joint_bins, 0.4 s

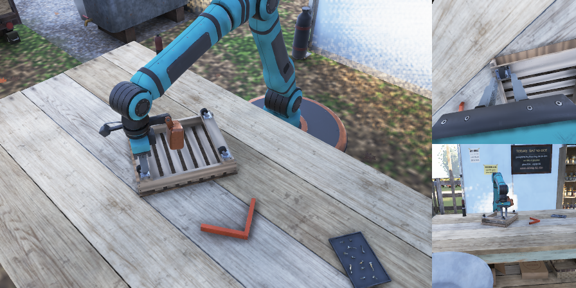R joints -4 21 83 0 76 -147, 862 62 103, 0 0 -100, -48 -88 0, 30. Base. Camera 1261 757 889, -52 -52 -68, -69 72 -1

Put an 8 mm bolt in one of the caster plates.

128 128 124 128 132 128 69 128 128 128
